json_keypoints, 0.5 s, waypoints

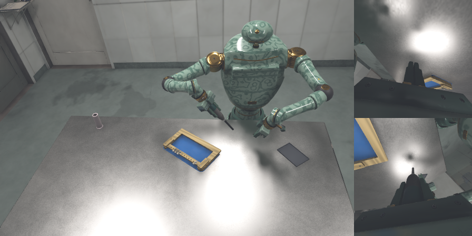R 452 -238 240, 7 59 -80, -85 45 26, 35. L 487 -17 92, -23 -42 -88, 93 -36 -7, 2. Base. Camera 1646 -253 1282, -74 -13 -66, -8 99 -11
{"right": {"points": [443.9, -308.7, 336.4, 476.2, -250.1, 233.0, 428.8, -225.1, 247.3]}, "left": {"points": [514.7, 33.2, 196.8, 497.0, -21.4, 90.9, 476.6, -13.5, 92.5]}, "base": [0.0, 0.0, 0.000]}

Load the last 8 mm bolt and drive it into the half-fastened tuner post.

{"right": {"points": [433.5, -279.0, 321.1, 462.6, -210.3, 224.4, 423.9, -190.4, 237.6]}, "left": {"points": [496.3, -10.9, 199.1, 473.7, -75.7, 100.0, 452.0, -69.2, 103.3]}, "base": [0.0, 0.1, 0.000]}
